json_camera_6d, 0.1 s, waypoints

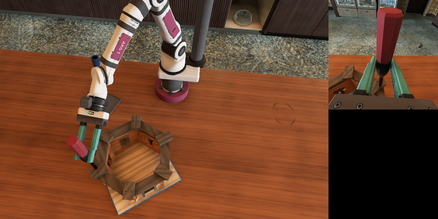R -232 137 658, -19 98 -11, -98 -17 12, 30. Camera 936, 0 -53 -85
{"arm": {"position": [-0.232, 0.137, 0.658], "rotation": [-0.096, -0.125, -0.987, -0.978, -0.174, 0.117], "gripper": 0.030}}

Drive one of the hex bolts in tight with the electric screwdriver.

{"arm": {"position": [-0.233, 0.138, 0.658], "rotation": [-0.096, -0.117, -0.988, -0.978, -0.175, 0.116], "gripper": 0.000}}
